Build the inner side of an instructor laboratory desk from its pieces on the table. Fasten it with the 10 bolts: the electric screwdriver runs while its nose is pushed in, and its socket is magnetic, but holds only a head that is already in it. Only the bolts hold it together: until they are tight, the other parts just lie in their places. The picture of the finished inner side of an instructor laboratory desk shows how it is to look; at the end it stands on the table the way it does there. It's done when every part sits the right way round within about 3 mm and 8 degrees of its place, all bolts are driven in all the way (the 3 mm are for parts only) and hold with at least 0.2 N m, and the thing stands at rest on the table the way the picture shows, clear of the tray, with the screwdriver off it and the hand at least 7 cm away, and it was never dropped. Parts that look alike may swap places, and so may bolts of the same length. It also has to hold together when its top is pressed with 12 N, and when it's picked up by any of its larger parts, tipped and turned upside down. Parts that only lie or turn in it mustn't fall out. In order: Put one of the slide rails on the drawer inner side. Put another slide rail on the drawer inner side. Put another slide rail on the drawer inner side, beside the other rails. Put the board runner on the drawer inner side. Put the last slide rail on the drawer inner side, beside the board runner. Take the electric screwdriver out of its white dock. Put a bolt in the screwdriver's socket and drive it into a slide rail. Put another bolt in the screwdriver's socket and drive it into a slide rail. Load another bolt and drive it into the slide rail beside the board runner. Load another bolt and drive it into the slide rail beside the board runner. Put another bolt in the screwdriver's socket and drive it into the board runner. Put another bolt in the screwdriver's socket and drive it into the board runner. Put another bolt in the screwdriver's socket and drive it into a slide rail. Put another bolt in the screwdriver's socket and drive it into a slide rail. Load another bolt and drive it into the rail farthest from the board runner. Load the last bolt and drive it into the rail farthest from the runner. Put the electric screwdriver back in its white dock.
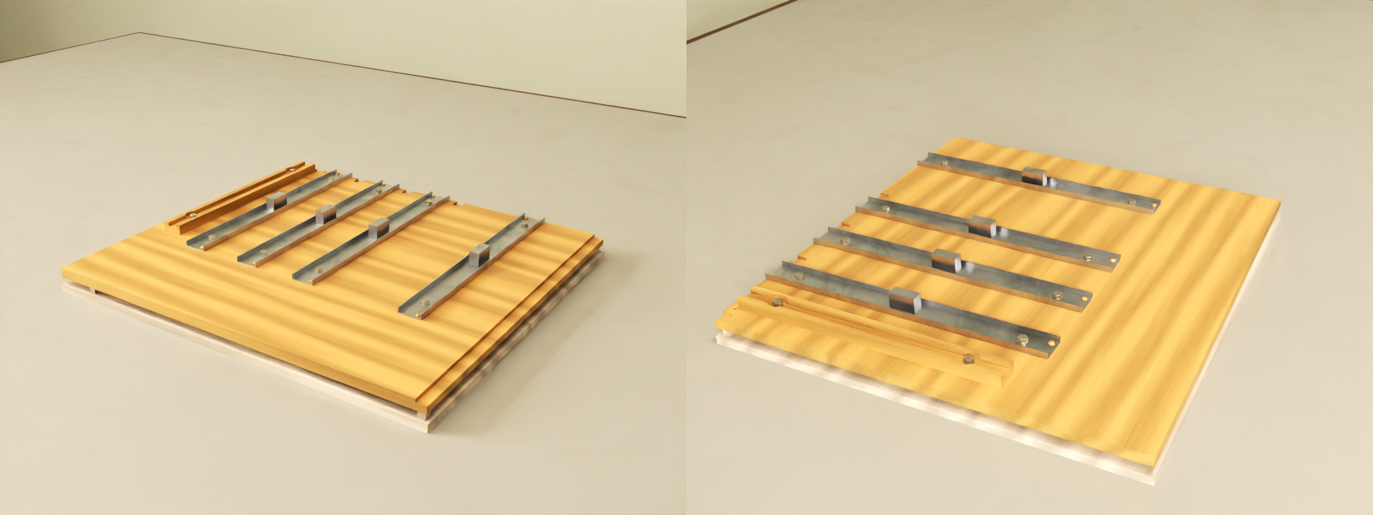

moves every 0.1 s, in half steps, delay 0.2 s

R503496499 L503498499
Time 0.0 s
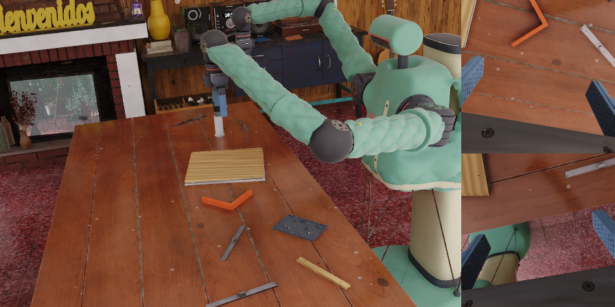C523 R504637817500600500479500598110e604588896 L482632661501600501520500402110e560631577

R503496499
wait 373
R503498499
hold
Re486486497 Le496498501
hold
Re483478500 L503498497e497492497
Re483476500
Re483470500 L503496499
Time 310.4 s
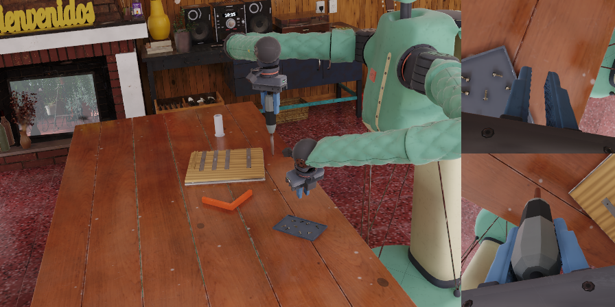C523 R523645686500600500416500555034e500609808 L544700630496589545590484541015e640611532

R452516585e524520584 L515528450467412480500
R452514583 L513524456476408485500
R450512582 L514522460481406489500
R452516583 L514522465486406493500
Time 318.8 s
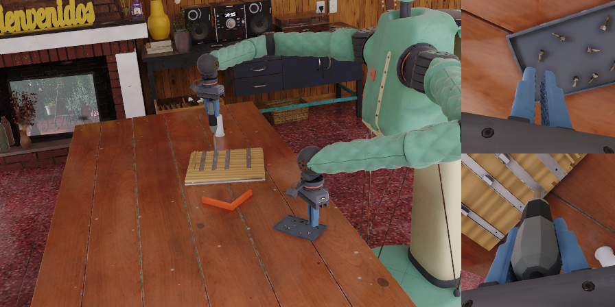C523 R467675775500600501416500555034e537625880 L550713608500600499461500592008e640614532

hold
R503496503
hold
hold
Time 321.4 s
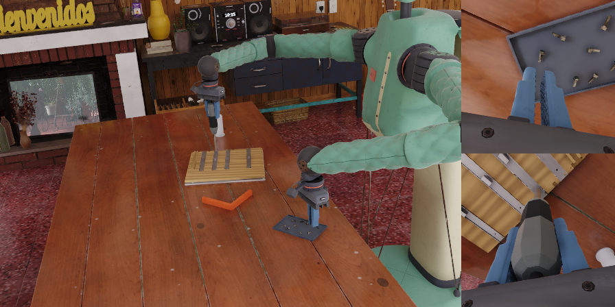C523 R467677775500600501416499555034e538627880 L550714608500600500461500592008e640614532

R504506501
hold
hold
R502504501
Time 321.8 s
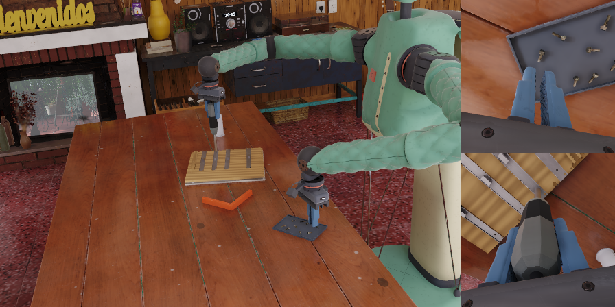C523 R467677775499600501416499555034e538629880 L550713608500600500461500592008e640614532

R502506501
hold
hold
hold
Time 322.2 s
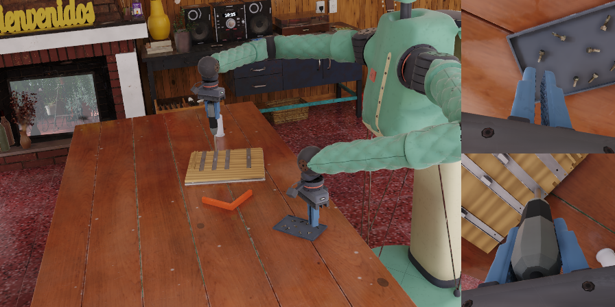C523 R467678775500600501416499555034e538629880 L550713608500600500461500592008e640614532

hold
R502506501
hold
hold
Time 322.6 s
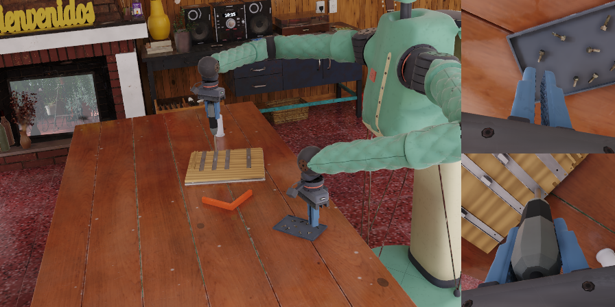C523 R467678775500600501416499555034e538629880 L550713608500600500461500592008e640614532

hold
hold
hold
R502506501
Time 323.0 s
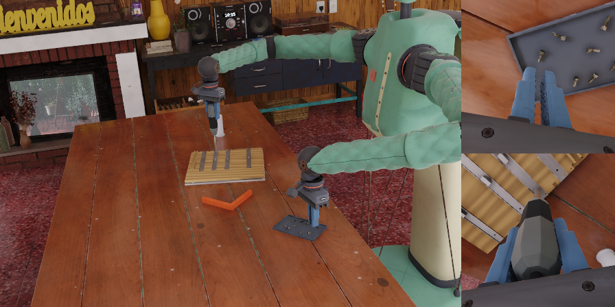C523 R467678775500600501416499555034e538629880 L550713608500600500461500592008e640614532

hold
hold
hold
hold
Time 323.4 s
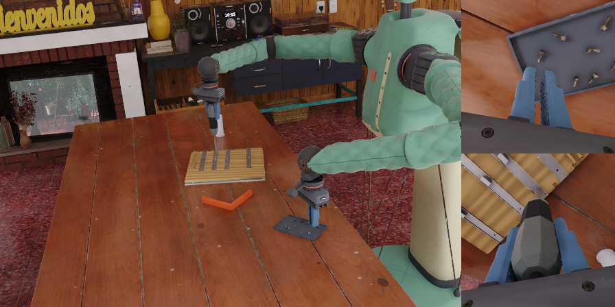C523 R467678775500600501416499555034e538629880 L550713608500600500461500592008e640614532

hold
R504506501
hold
hold
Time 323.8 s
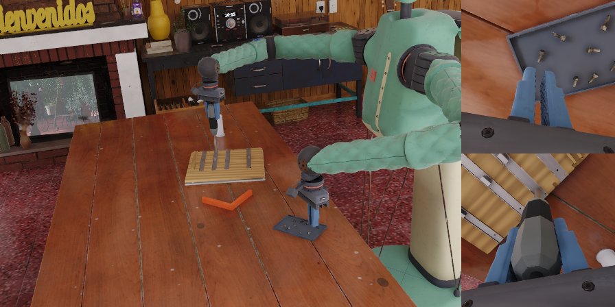C523 R467678775500600501416499555034e538629880 L550713608500600500461500592008e640614532

hold
hold
hold
R502506501
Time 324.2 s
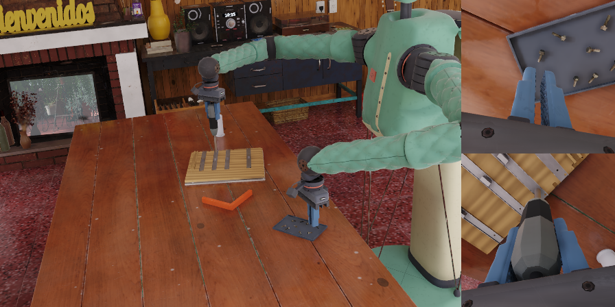C523 R467678775499600501416499555034e538629880 L550713608500600500461500592008e640614532

hold
hold
hold
hold
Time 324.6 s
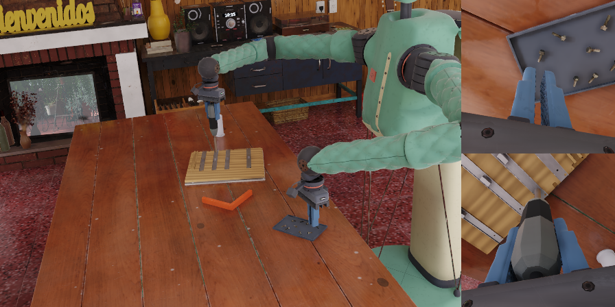C523 R467678775499600501416499554034e538629880 L550713608500600500461500592008e640614532

hold
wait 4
L500502500500502500500
L496508499500506500500
L494516498500508500500e475496504
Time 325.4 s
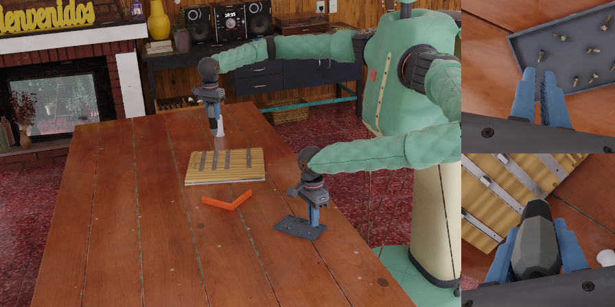C523 R467678775500600501416499555034e538629880 L550713608500600500461500592008e640614532

L494520498500506500500
L496516499499504502500
L500512500
L502510501
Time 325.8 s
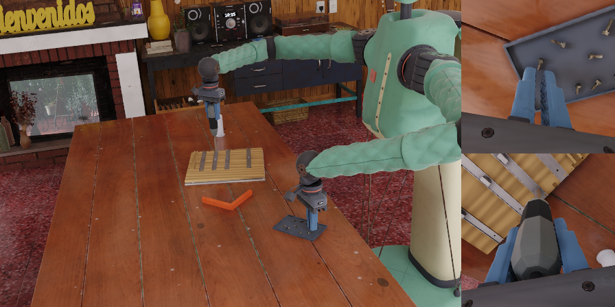C523 R467678775500600501416499555034e538630880 L548717607500600500465500594008e637614532

L502508501
L502504501
L501502503
hold
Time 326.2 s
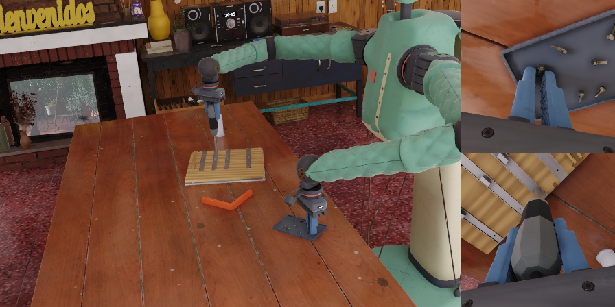C523 R467678775499600501416499555034e538630880 L548720607499600500466500594008e637615533

hold
L502498501500500500492
R502506501
hold
hold
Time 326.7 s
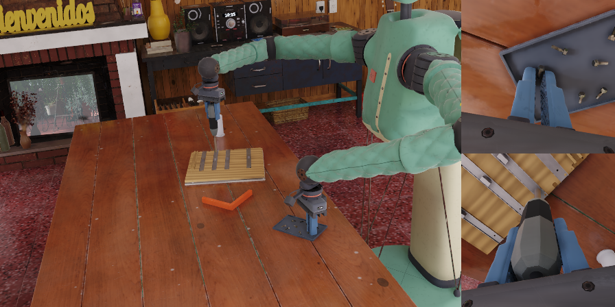C523 R467678775500600501416499555034e538630880 L548720607499600499466500594007e637615533

hold
hold
hold
hold
hold
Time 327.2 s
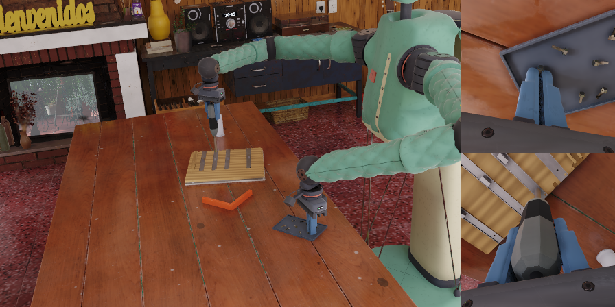C523 R467678775500600501416499555034e538630880 L548720607499600500466500594002e637615533

hold
hold
hold
hold
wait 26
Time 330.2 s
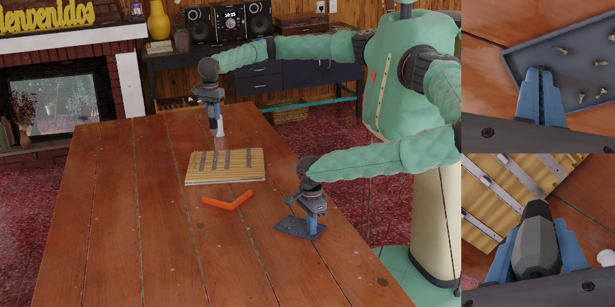C523 R467678775500600501416499555034e538630880 L548720607499600500466500594002e637615533

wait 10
R504498501 L501494503
R504490501 L501490503
R502478501 L502480501
R502470501 L502470501
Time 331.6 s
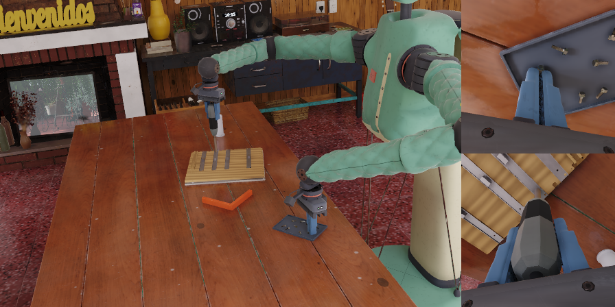C523 R467678775500600501416499555034e538629880 L548720607499600500466500594002e637615533

R504460501 L502460505504506499500
R506464500 L502458513510512501500
R506470494 L498458529520526505500
R508474488 L493460544531542509500
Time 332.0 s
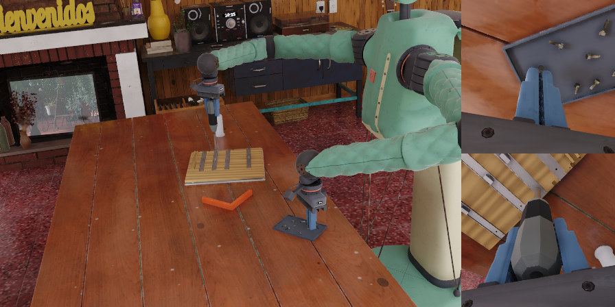C523 R467673775500600501416500555034e538628880 L548715607499600501467499594002e639614532

R517476474 L491466556542556513500
R526478460 L492468565548564519500e504502499
R535478447 L494468568552566527500
R541476438 L492466567552564533500
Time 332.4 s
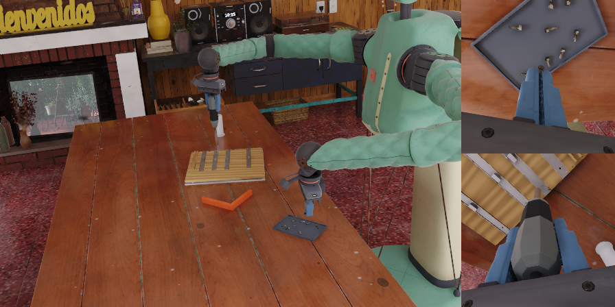C523 R469668772500600500416500555034e536627879 L546707616497597522496478597002e644614532

R543478437 L493468563549556536500
R545476437 L491466563548552540500
R545478437498500499500e466498458 L491468563548548544500
R544478439 L492468561546544550500e482526502
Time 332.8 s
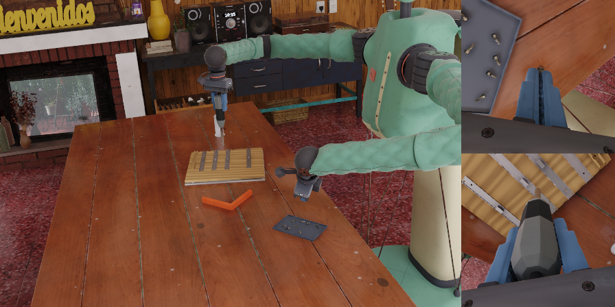C523 R477664759500600501416499555034e531626873 L544700630496582558546450574002e646617531

R542478440 L494466559547538552500
R542476440 L494464559547534554500
R544480439 L493468557545530558500
R544476435 L492466554545524558500
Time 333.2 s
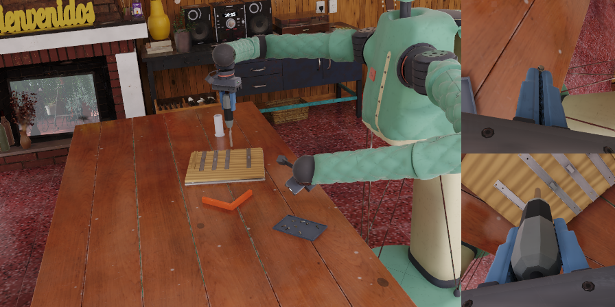C523 R486660746500600500416500555034e524624865 L542693643495556583582455535002e645621532

R548476430 L494468549541520552500e466546507
R550476428e460496433 L498474537532512543500
R553474427 L499482527522508529500e475530506
R553470427 L503488516512504515500
